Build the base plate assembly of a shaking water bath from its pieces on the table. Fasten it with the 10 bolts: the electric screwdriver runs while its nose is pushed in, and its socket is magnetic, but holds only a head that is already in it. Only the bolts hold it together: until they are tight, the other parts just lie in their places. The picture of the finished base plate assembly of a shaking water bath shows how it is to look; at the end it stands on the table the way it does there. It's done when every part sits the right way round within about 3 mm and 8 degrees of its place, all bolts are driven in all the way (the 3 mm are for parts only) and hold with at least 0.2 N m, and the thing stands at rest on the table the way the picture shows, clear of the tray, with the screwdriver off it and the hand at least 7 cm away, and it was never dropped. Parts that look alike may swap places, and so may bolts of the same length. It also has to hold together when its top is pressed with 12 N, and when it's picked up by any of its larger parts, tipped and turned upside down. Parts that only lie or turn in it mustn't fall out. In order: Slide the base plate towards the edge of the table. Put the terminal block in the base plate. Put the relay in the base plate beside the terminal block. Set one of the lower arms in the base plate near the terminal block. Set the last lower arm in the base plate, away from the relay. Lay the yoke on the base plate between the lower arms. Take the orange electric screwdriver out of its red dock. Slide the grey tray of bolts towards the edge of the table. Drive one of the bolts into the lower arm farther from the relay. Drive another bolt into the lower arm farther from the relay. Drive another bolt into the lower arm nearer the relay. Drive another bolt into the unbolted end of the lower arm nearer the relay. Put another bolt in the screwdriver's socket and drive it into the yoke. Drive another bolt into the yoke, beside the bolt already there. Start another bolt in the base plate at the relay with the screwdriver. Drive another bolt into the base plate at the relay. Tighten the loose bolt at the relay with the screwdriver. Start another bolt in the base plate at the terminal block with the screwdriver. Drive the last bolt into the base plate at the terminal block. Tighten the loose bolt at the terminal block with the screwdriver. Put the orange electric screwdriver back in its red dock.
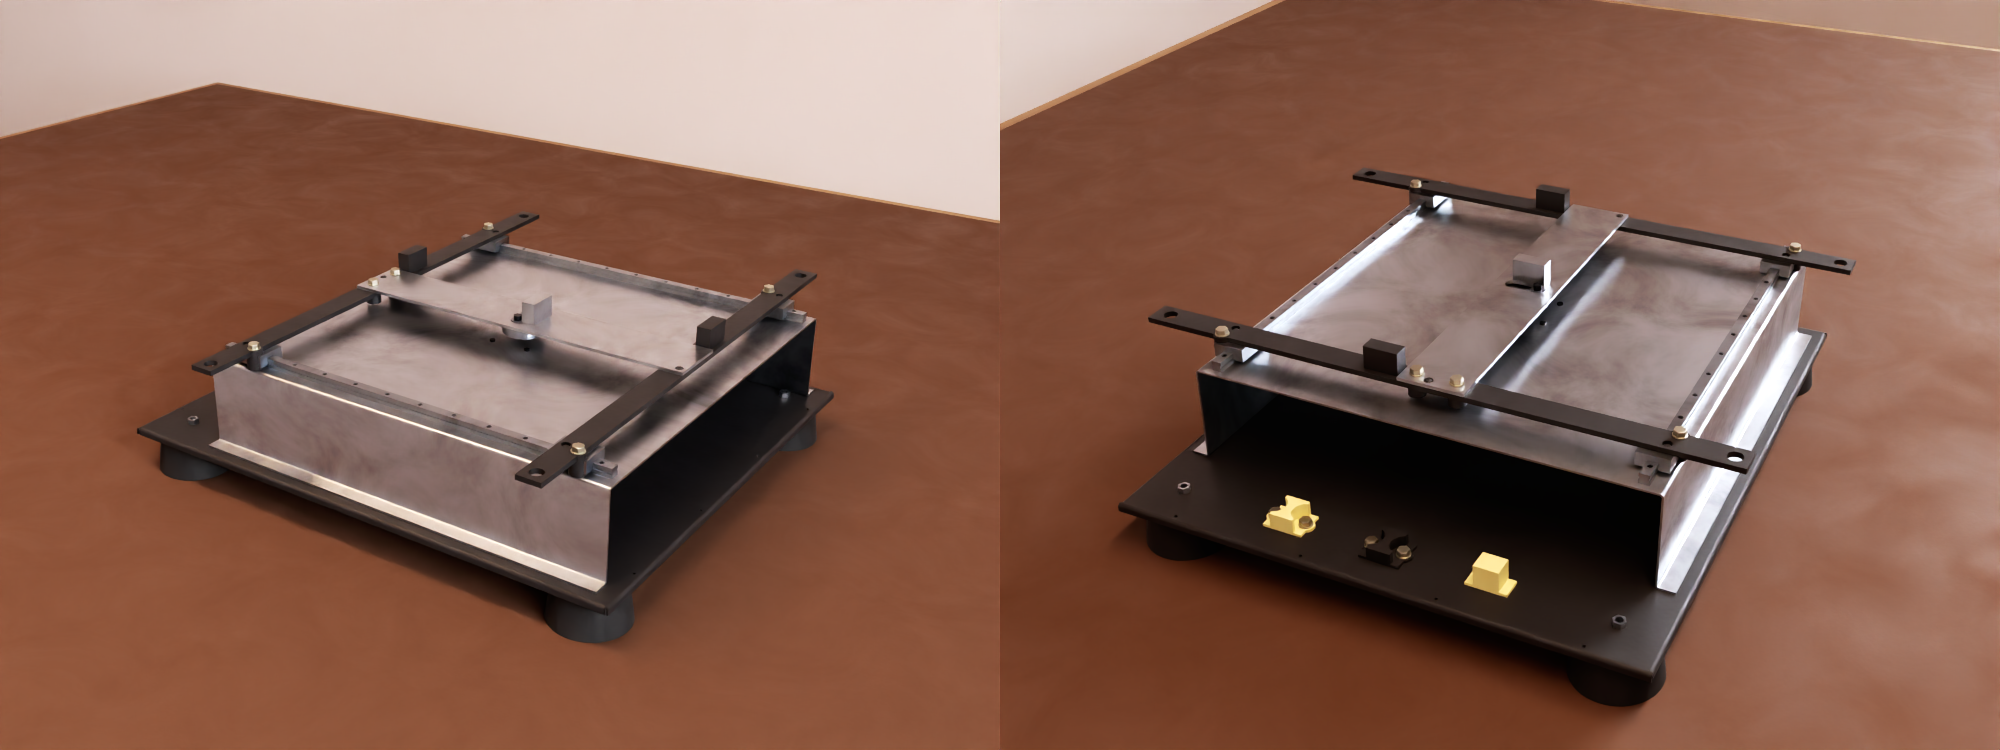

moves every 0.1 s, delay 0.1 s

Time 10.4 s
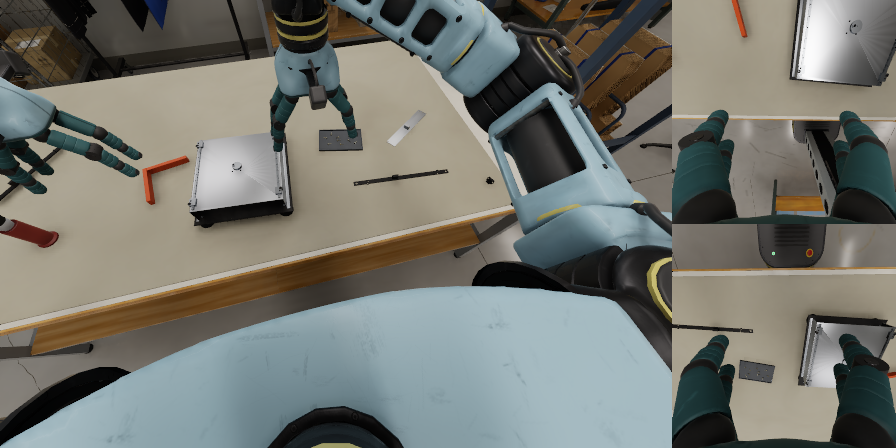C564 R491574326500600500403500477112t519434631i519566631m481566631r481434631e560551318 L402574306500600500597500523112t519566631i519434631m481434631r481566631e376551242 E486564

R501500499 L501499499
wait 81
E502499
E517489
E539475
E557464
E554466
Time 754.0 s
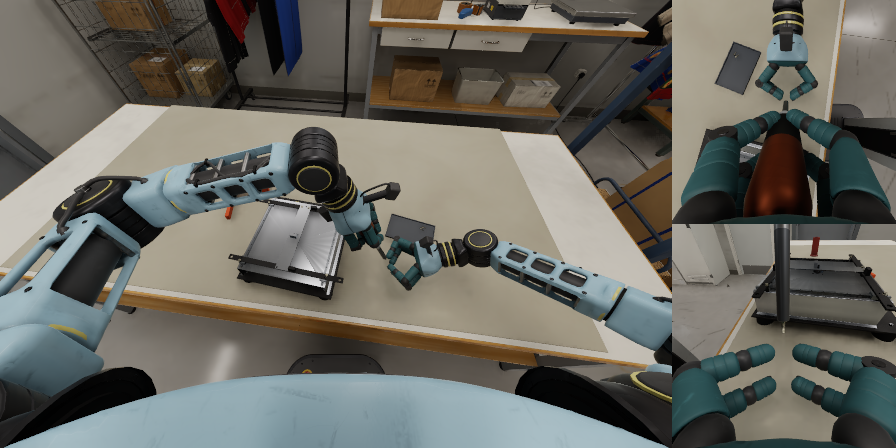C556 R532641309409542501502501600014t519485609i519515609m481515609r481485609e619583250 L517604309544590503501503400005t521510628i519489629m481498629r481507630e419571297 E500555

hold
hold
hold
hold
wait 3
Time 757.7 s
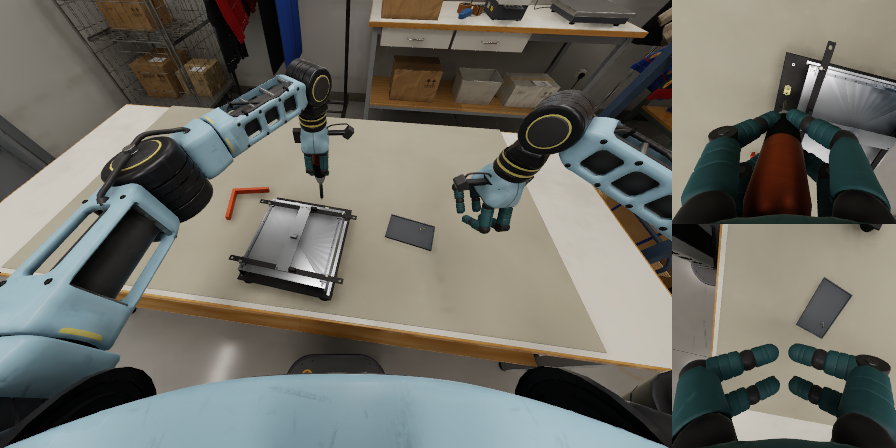C556 R573602319496600500486499599008t519488609i519512609m481512609r481488609e621561259 L489611366502600504499504400005t521510628i519489629m481497629r481507630e441559302 E500555

R503491501500499497500 L498513498e501503500
L499507498
L499502499
hold
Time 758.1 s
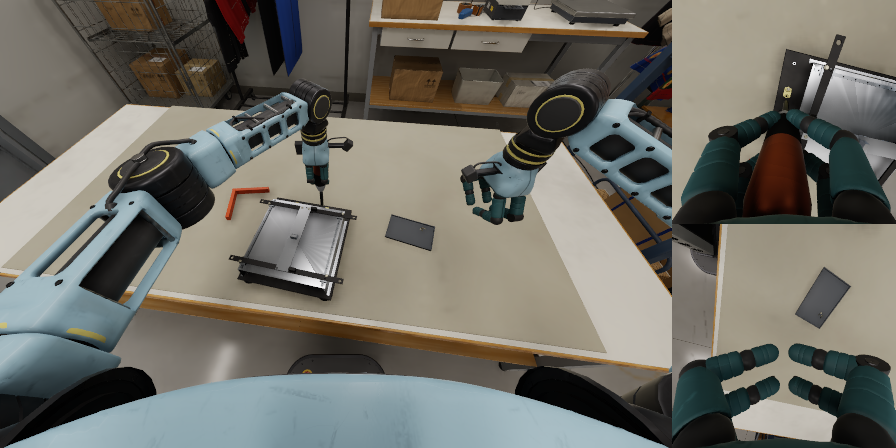C556 R575598320500600500484500599008t519488609i519512609m481512609r481488609e620561261 L489617366502600504498504400005t521510628i519489629m481497629r481507630e441562302 E500555

hold
hold
hold
hold
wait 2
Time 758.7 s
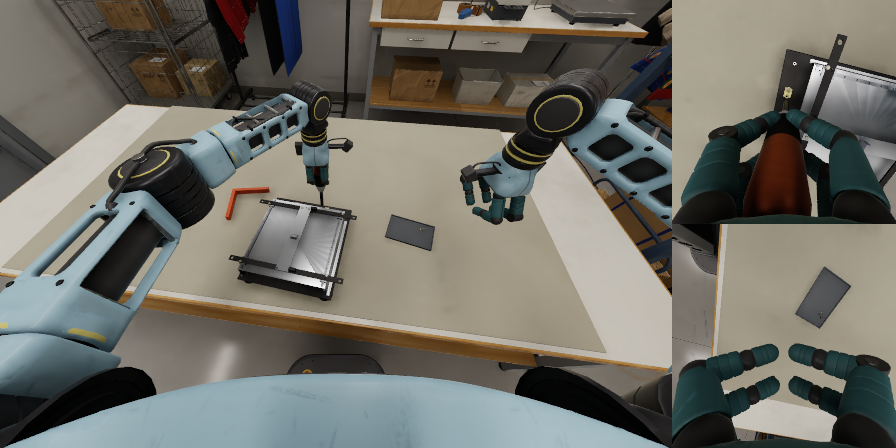C556 R575598320500600500484500599008t519488609i519512609m481512609r481488609e620561261 L489618366502600504498504400005t521510628i519489629m481497629r481507630e441562302 E500555

hold
hold
hold
hold
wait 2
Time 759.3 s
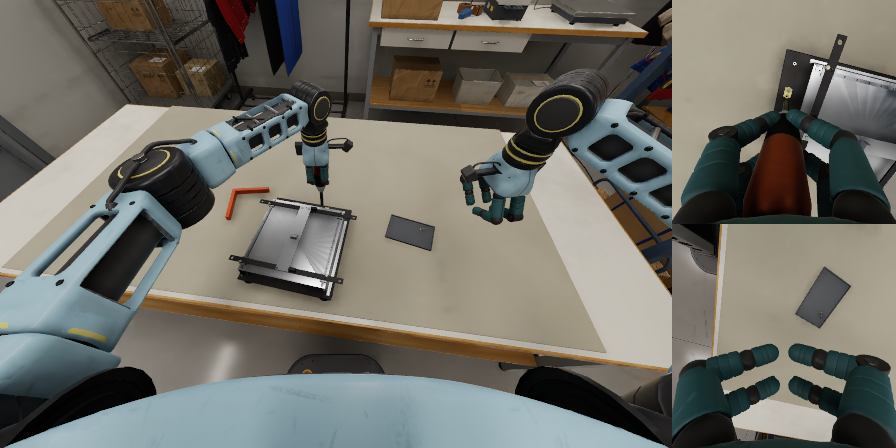C556 R575598320500600500484500599008t519488609i519512609m481512609r481488609e620561261 L489618366502600504498504400005t521510628i519489629m481497629r481507630e441562302 E500555

hold
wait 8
L499499498
L500501498
L501503498
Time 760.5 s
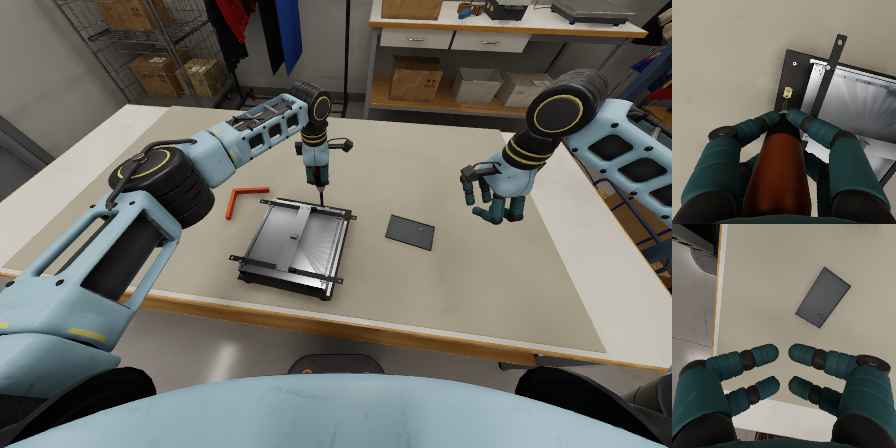C556 R575598320500600500484500599008t519488609i519512609m481512609r481488609e620561261 L489618366502600504498504400005t521510628i519489629m481497629r481507630e441562302 E500555

L502505497
L503506497501500501500
L502505497
L501503497
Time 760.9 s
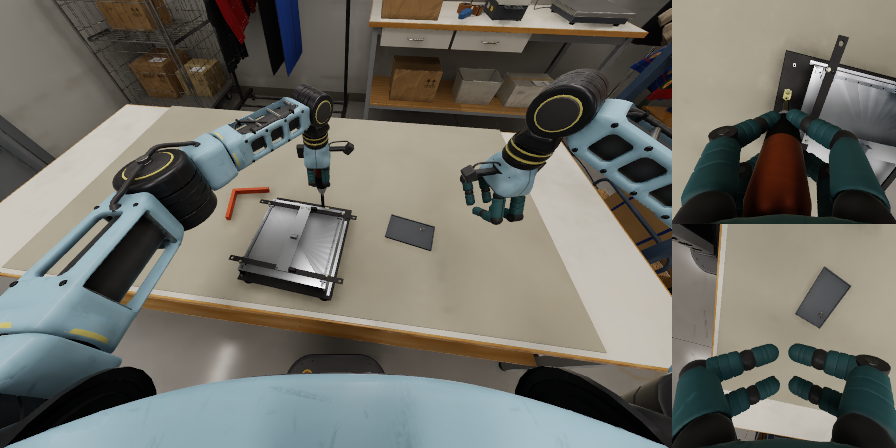C556 R575598320500600500484500599008t519488609i519512609m481512609r481488609e620561261 L490620365502600505498505400005t521510628i519489629m481497629r481507630e442563302 E500555

L499501497
hold
L498500498
hold
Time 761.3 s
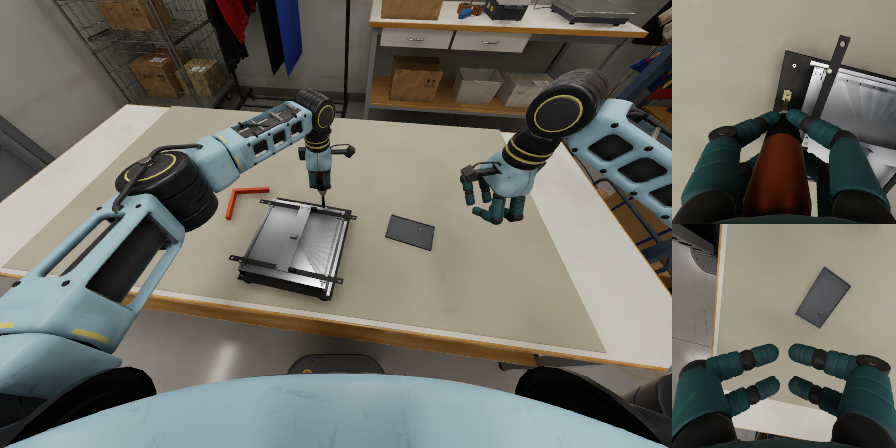C556 R575598320500600500484500599008t519488609i519512609m481512609r481488609e620561261 L490621365501600505498505400005t521510628i519489629m481497629r481507630e441564302 E500555

hold
hold
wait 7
L501499499
L501500499
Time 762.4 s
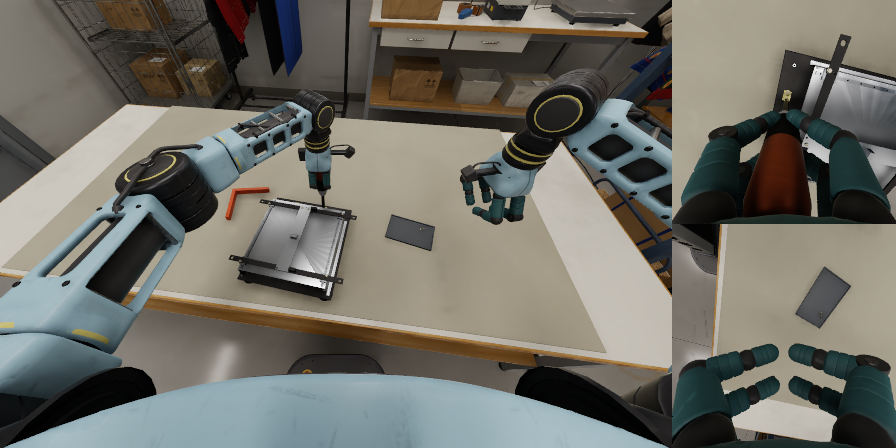C556 R575598320500600500484500599008t519488609i519512609m481512609r481488609e620561261 L490622365501600505498505400005t521510628i519489629m481497629r481507630e441564302 E500555

L501501499
L499502499
L499502499
hold
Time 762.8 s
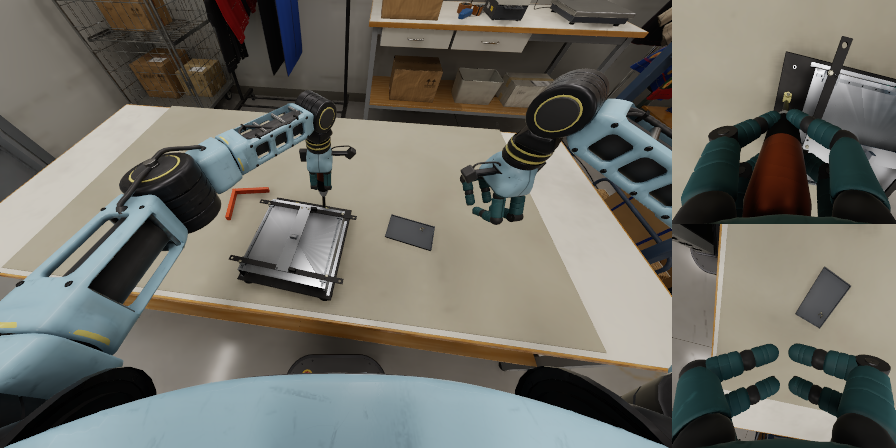C556 R575598320500600500484500599008t519488609i519512609m481512609r481488609e620561261 L490623365501600505498505400005t521510628i519489629m481497629r481507630e442564302 E500555

L499500498
hold
hold
hold
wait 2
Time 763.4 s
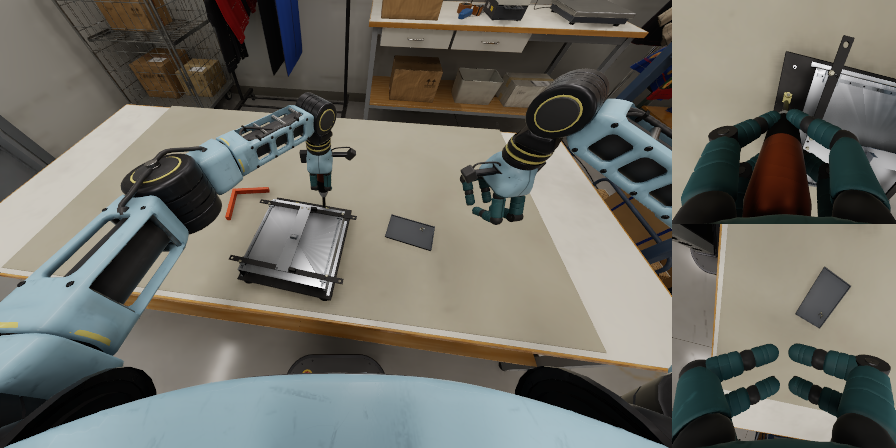C556 R575598320500600500484500599008t519488609i519512609m481512609r481488609e620561261 L490623365501600505498505400005t521510628i519489629m481497629r481507630e442565302 E500555

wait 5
L498500498
L498502498
L498504498
L499504498
L499505499
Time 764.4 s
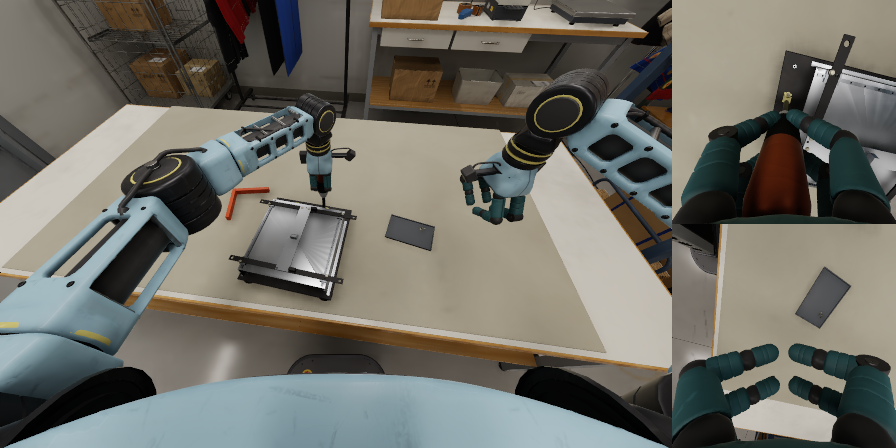C556 R575598320500600500484500599008t519488609i519512609m481512609r481488609e620561261 L490624365501600505498505400005t521510628i519489629m481498629r481507630e442565302 E500555

L499504499
hold
L499502498
hold
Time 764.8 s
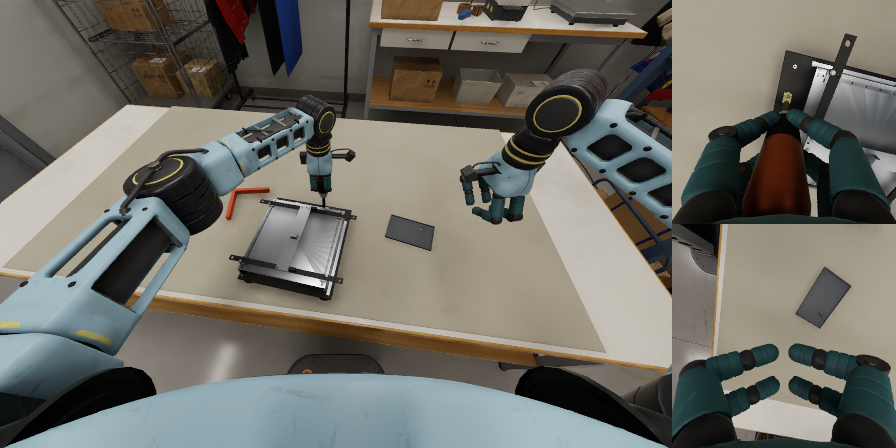C556 R575598320500600500484500599008t519488609i519512609m481512609r481488609e620561262 L490625366501600505499505400005t521510628i519489629m481498629r481507630e443565302 E500555

L499503499
hold
hold
hold
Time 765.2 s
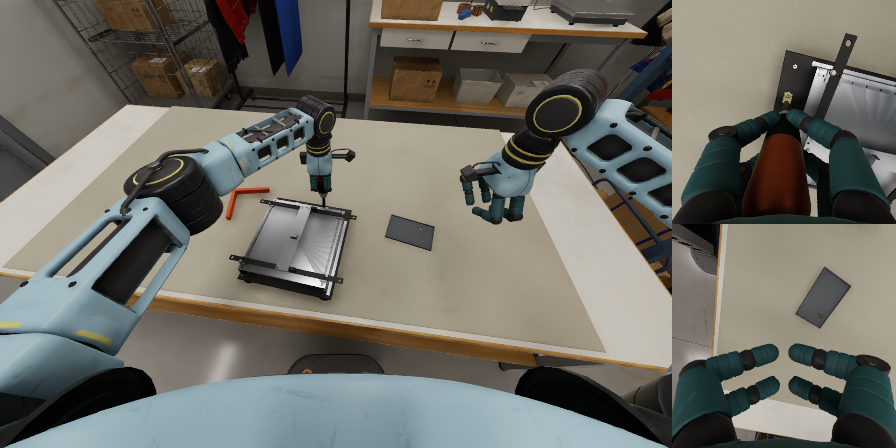C556 R575598320500600500484500599008t519488609i519512609m481512609r481488609e620561262 L490625366501600505499505400005t521510628i519489629m481498629r481507630e443565302 E500555

L498503498
hold
L499503498
hold
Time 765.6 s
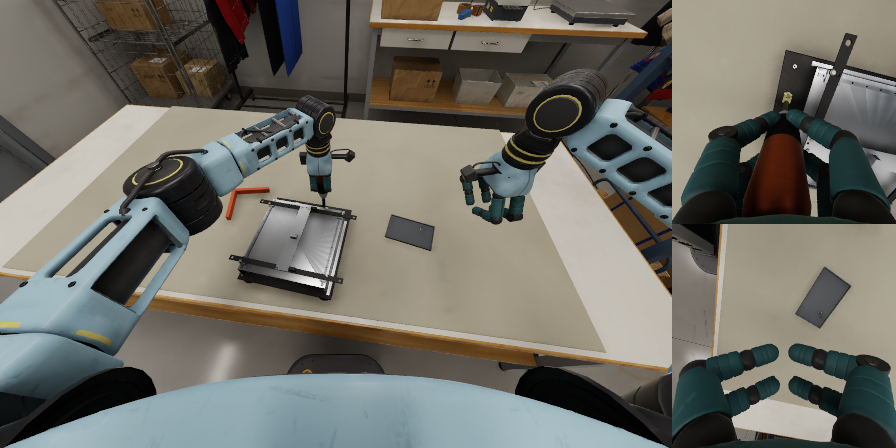C556 R575598320500600500484500599008t519488609i519512609m481512609r481488609e620561262 L490625366501600505498505400005t521510628i519489629m481498629r481507630e442565302 E500555

hold
L499503499
hold
hold
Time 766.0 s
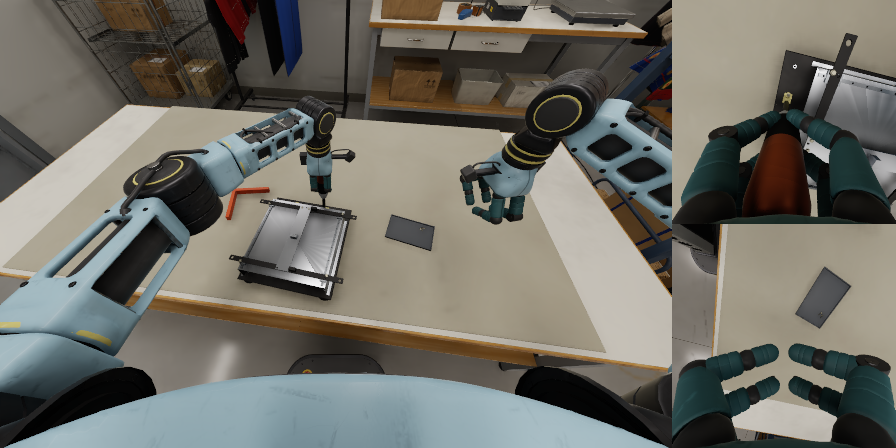C556 R575598320500600500484500599008t519488609i519512609m481512609r481488609e620561262 L490625366501600505499505400005t521510628i519489629m481498629r481507630e443565302 E500555

L499503498
hold
L499504498
hold
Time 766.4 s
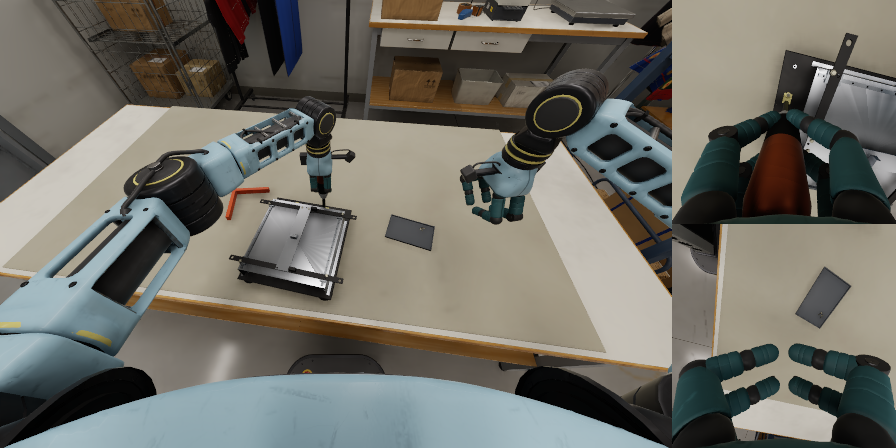C556 R575598320500600500484500599008t519488609i519512609m481512609r481488609e620561262 L490625366501600505499505400005t521510628i519489629m481498629r481507630e443566302 E500555

L499503499
hold
hold
L499503498
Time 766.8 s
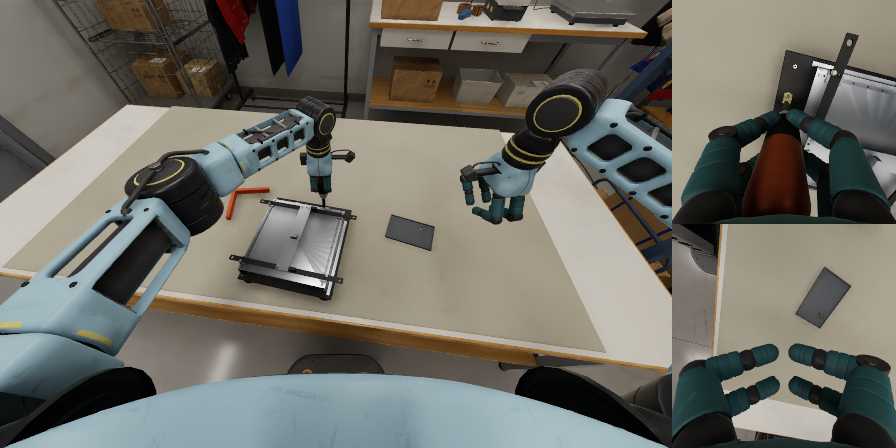C556 R575598320500600500484500599008t519488609i519512609m481512609r481488609e620561262 L490625366501600505499505400005t521510628i519489629m481498629r481507630e443566302 E500555

hold
hold
L499503499
L499504499
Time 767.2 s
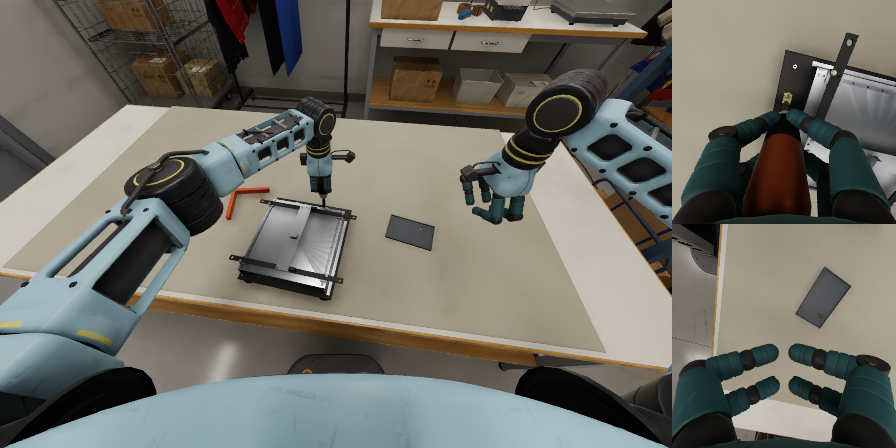C556 R575598320500600500484500599008t519488609i519512609m481512609r481488609e620561262 L490626366501600505499505400005t521510628i519489629m481498629r481507630e443566302 E500555

hold
L499503498
hold
hold
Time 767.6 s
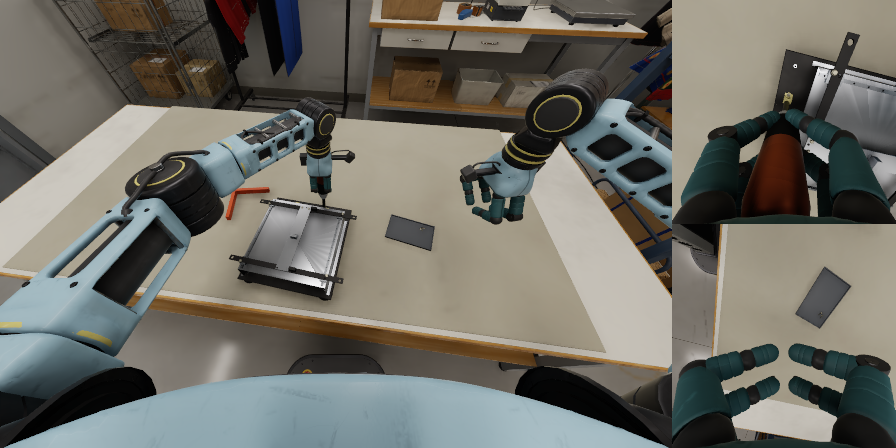C556 R575598320500600500484500599008t519488609i519512609m481512609r481488609e620561262 L490626366501600505499505400004t522509628i519489629m481498629r481508630e443566302 E500555

hold
hold
hold
hold
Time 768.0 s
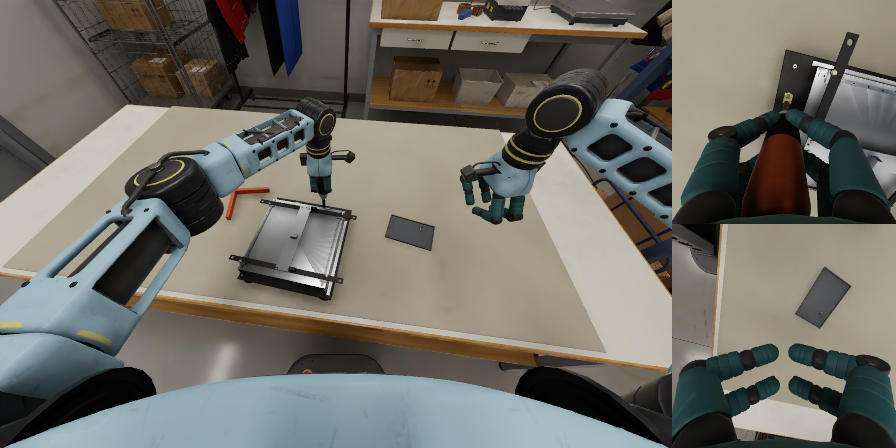C556 R575598320500600500484500599008t519488609i519512609m481512609r481488609e620561262 L490626366501600505499505400004t521509628i519489629m481498629r481508630e443566302 E500555

Le519547488
Re500500501
L497504498499498499500
hold
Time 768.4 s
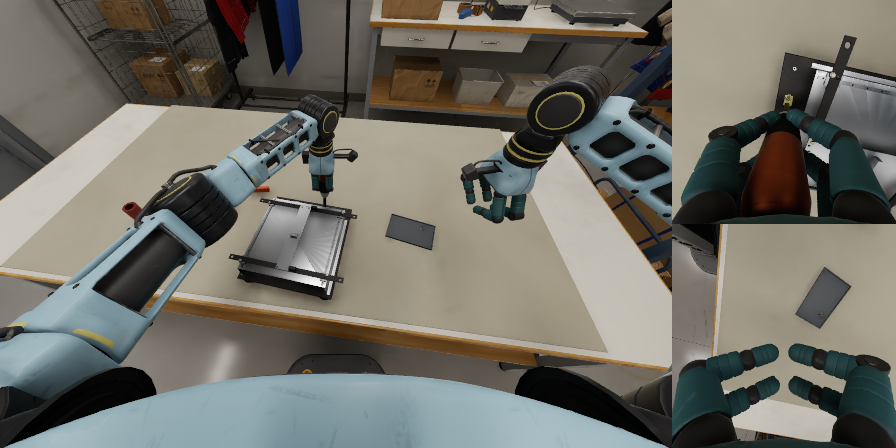C556 R575597320500600500484500599008t519488609i519512609m481512609r481488609e621560262 L491624366501600505497506400005t521510628i519489629m481498629r481507630e446572300 E500555

hold
hold
L498499498
L497494498
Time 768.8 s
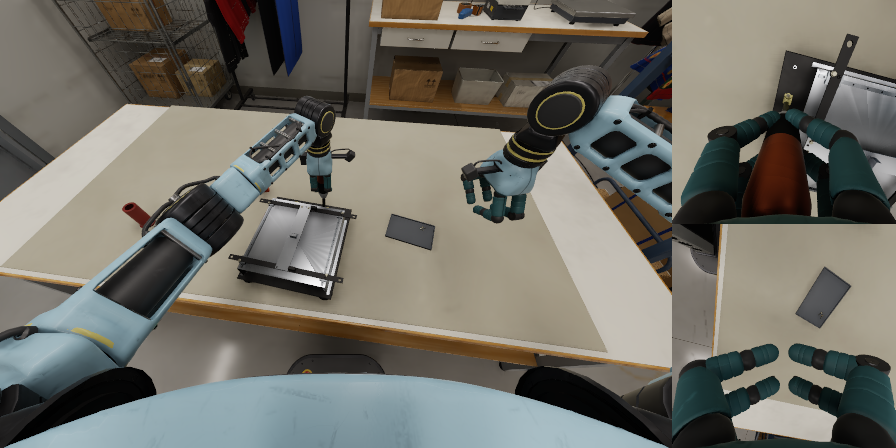C556 R575597320500600500484500599008t519488609i519512609m481512609r481488609e620560262 L490625366502600505499505400004t522509628i519489629m481498629r481508630e447576299 E500555

L497492498
L498490499
L499488498
L499489498
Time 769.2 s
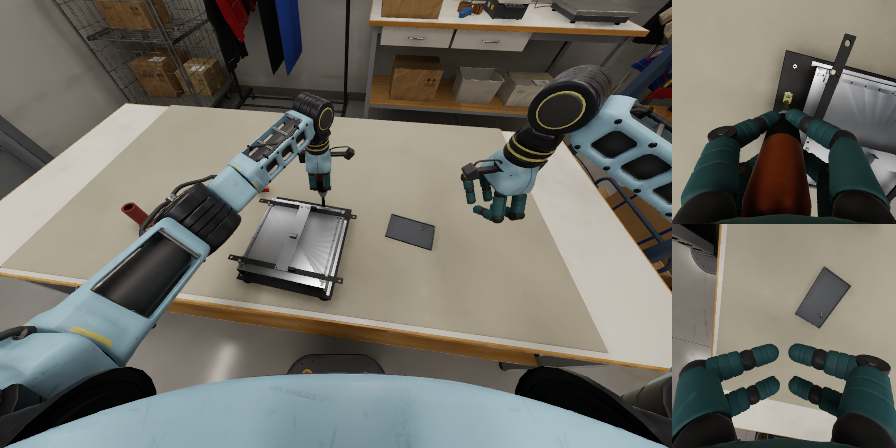C556 R575597320500600500484500599008t519488609i519512609m481512609r481488609e620560261 L490623365502600505499505400004t522509628i519489629m481498629r481507630e446576298 E500555

L503493497
L506495497
L509497496
L510498496
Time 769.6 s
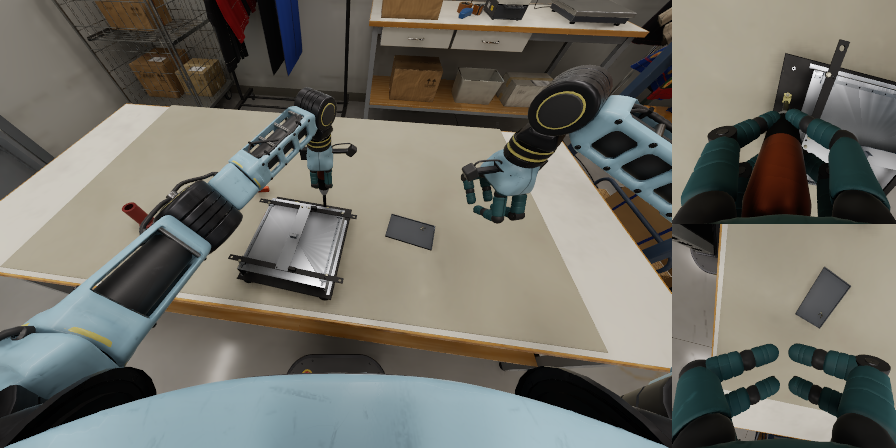C556 R575597320500600500484500599008t519488609i519512609m481512609r481488609e620560261 L491621365502600505499505400004t522509628i519489629m481498629r481507630e447575299 E500555

L507500496
L504502497
L501504498
L499504498
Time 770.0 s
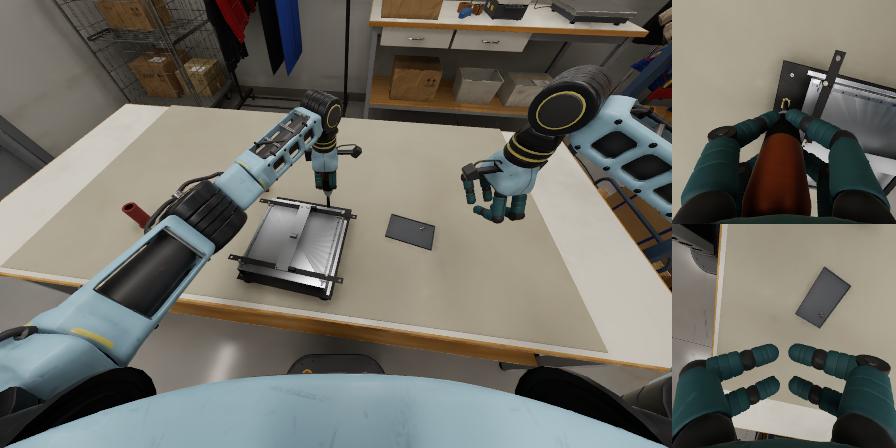C556 R575597320500600500484500599008t519488609i519512609m481512609r481488609e620560261 L494621364502600505499505400004t522509628i519489629m481498629r481507630e449575299 E500555

L499503498
hold
hold
hold
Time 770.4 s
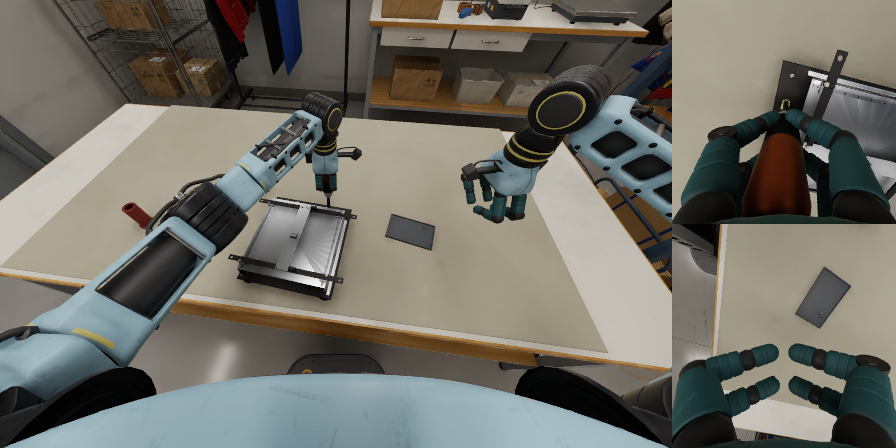C556 R575597320500600500484500599008t519488609i519512609m481512609r481488609e620560261 L494623364502600505499505400004t522509628i519489629m481498629r481507630e449575299 E500555

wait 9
L499500498
L499502499
L499503499
L499504499
hold
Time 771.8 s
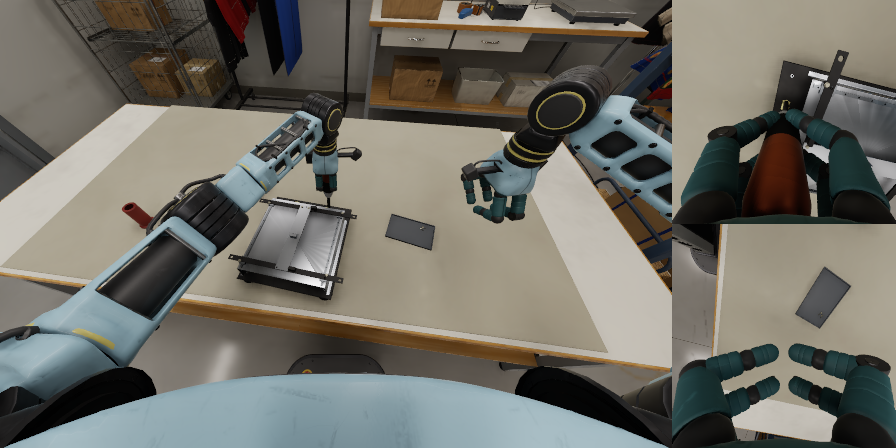C556 R575597320500600500484500599008t519488609i519512609m481512609r481488609e620560262 L494623364502600505499505400004t522509628i519489629m481498629r481508630e449576299 E500555

hold
L498503498
hold
L498502498
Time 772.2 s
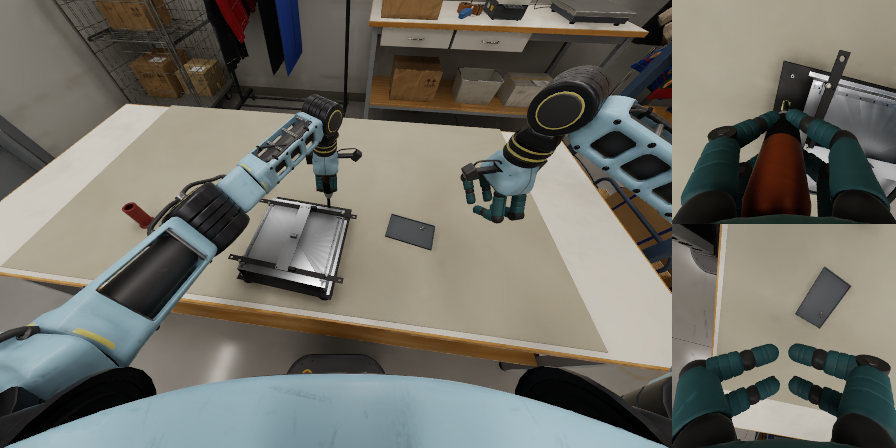C556 R575597320500600500484500599008t519488609i519512609m481512609r481488609e620560262 L494624364502600505499505400004t521509628i519489629m481498629r481508630e449576299 E500555

L499502498
L499503499
hold
L498503499
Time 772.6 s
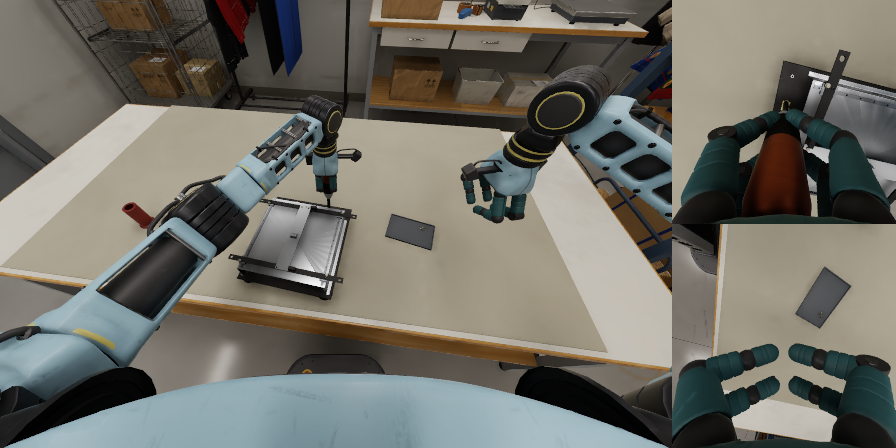C556 R575597320500600500484500599008t519488609i519512609m481512609r481488609e620560262 L494624364502600505499505400004t522509628i519489629m481498629r481508630e449576299 E500555

hold
L498502498
L498502498
L498503498
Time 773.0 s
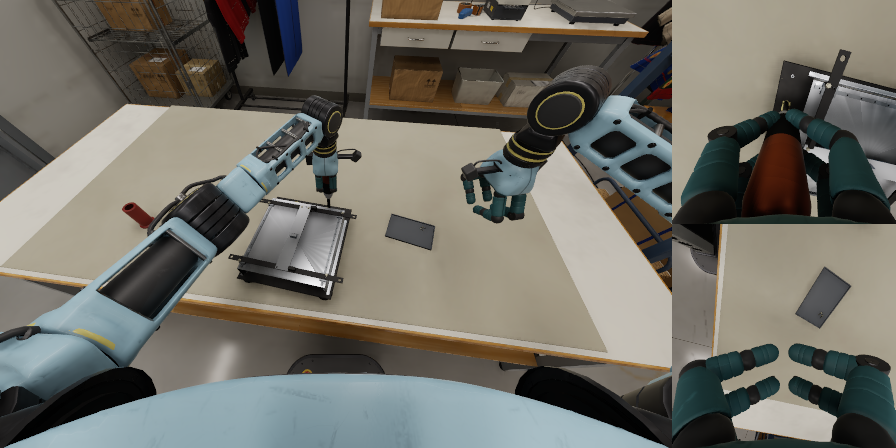C556 R575597320500600500484500599008t519488609i519512609m481512609r481488609e620560262 L494624365502600505499505400004t521509628i519489629m481498629r481508630e449576299 E500555

hold
hold
hold
L499503499
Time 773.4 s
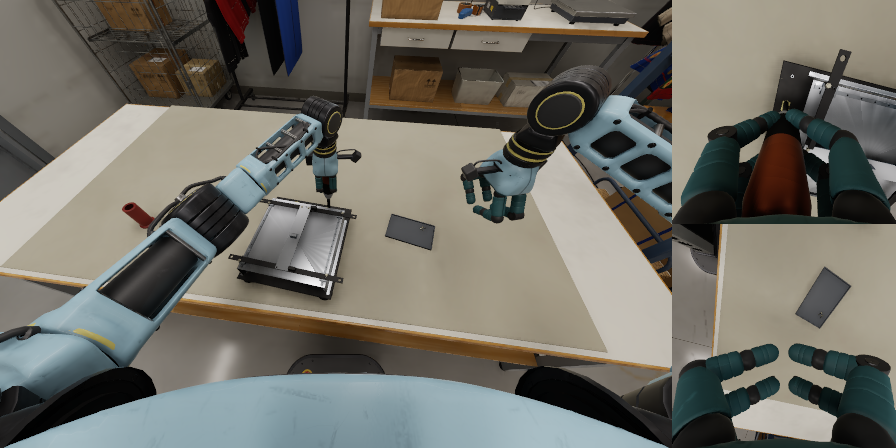C556 R575597320500600500484500599008t519488609i519512609m481512609r481488609e620560262 L494624364502600505499505400004t521509628i519489629m481498629r481508630e449576299 E500555

hold
hold
hold
hold
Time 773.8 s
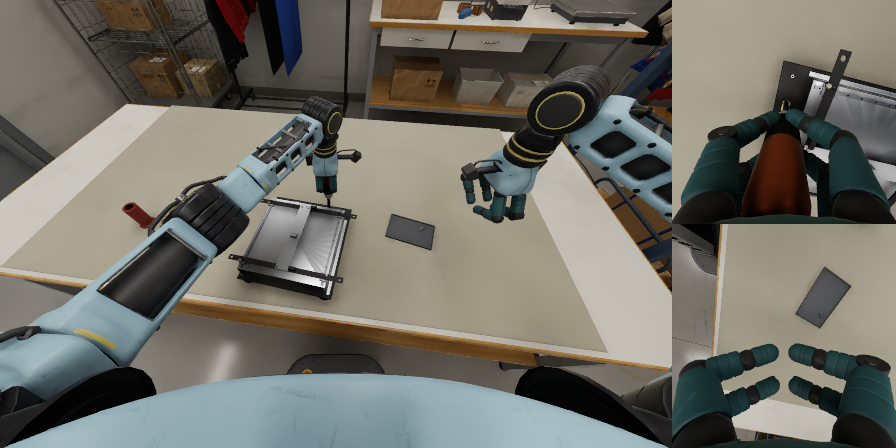C556 R575597320500600500484500599008t519488609i519512609m481512609r481488609e620560262 L494625365502600505499505400004t522509628i519489629m481498629r481508630e450576299 E500555

L498503498
hold
hold
hold
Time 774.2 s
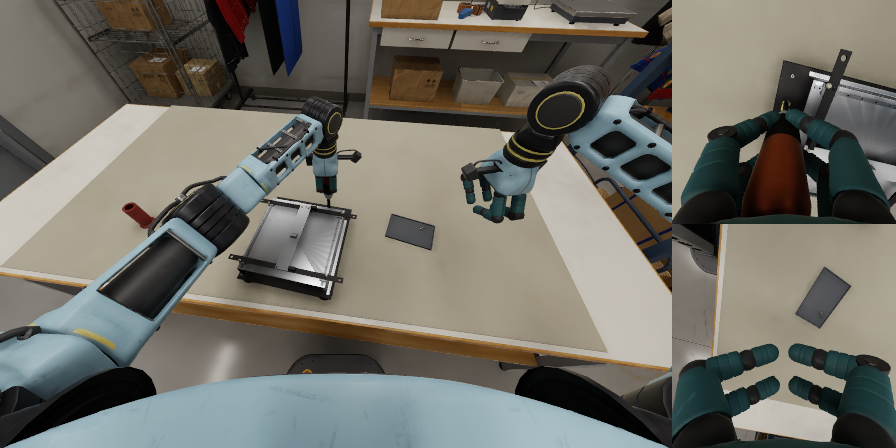C556 R575597320500600500484500599008t519488609i519512609m481512609r481488609e620560262 L494625365502600505499505400004t522509628i519488629m481498628r481508630e449576299 E500555

hold
hold
hold
hold
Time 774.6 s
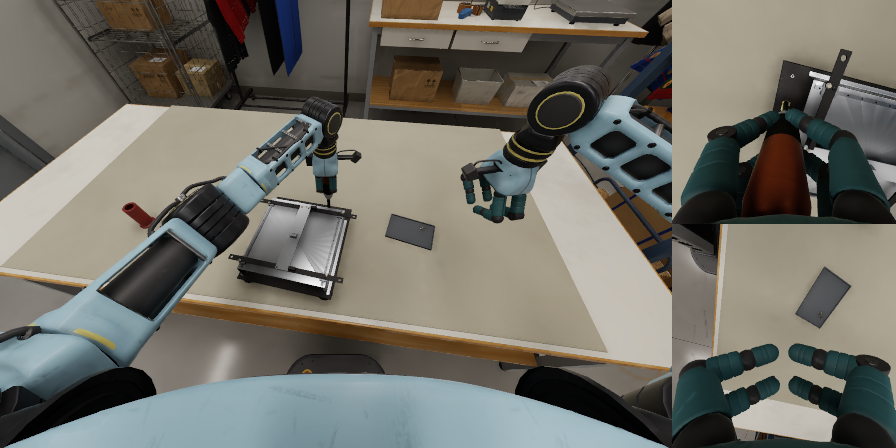C556 R575597320500600500484500599008t519488609i519512609m481512609r481488609e620560262 L494625364502600505499505400004t522509628i519488629m481498629r481508630e449576299 E500555

Le518514491
hold
hold
hold
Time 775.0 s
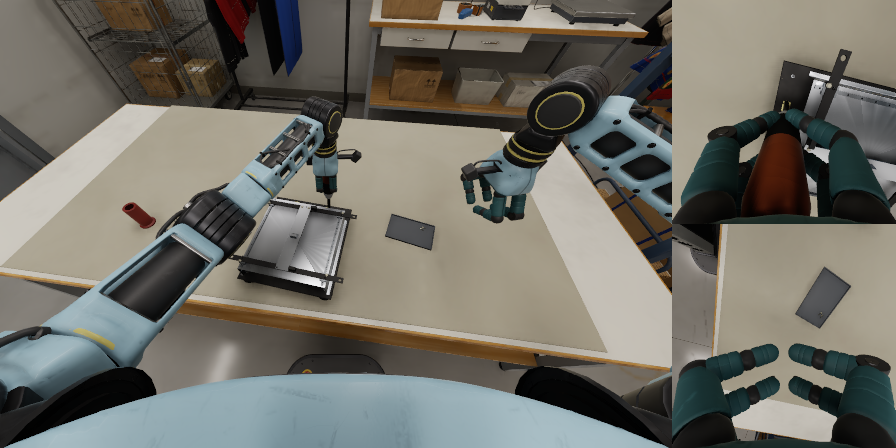C556 R575597320500600500484500599008t519488609i519512609m481512609r481488609e620560262 L494625365502600505499505400004t522509628i519488629m481498629r481508630e454580297 E500555

hold
hold
L499501498
L499499499
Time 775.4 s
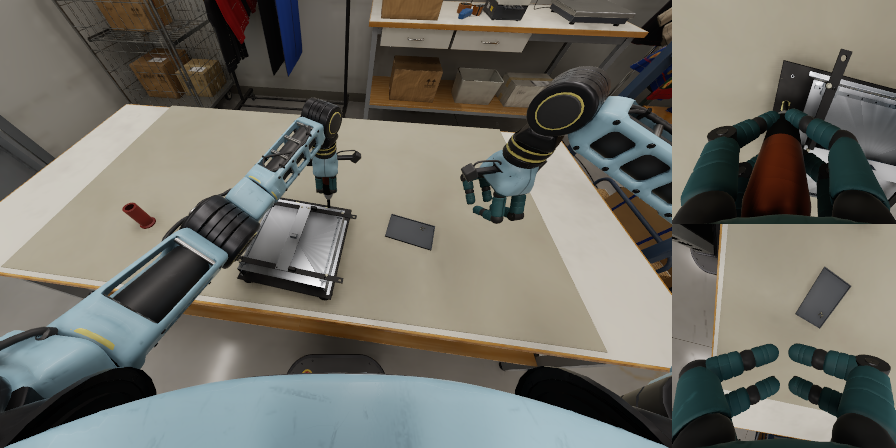C556 R575597320500600500484500599008t519488609i519512609m481512609r481488609e620560262 L494625364502600505499505400004t522509628i519488629m481498628r481508630e454580296 E500555

L499495499
L500492499
L500491498
R499499498 L499489498
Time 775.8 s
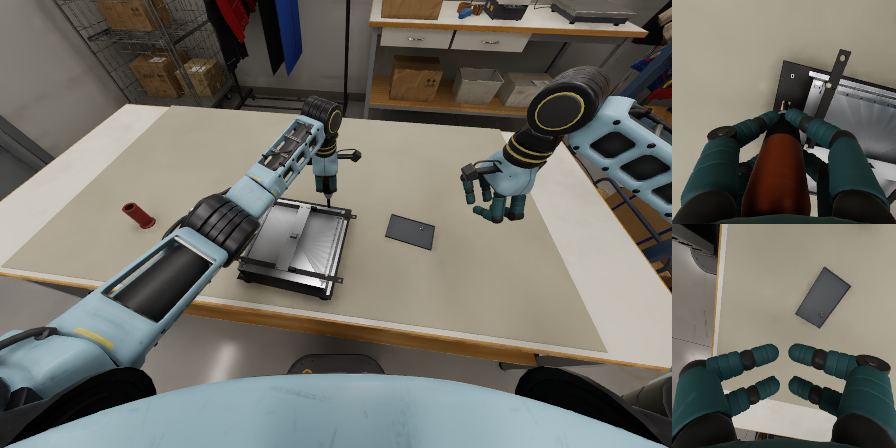C556 R575597320500600500484500599008t519488609i519512609m481512609r481488609e620560261 L494624364502600505499505400004t522509628i519488630m481498629r481508630e454579296 E500555

hold
hold
hold
hold
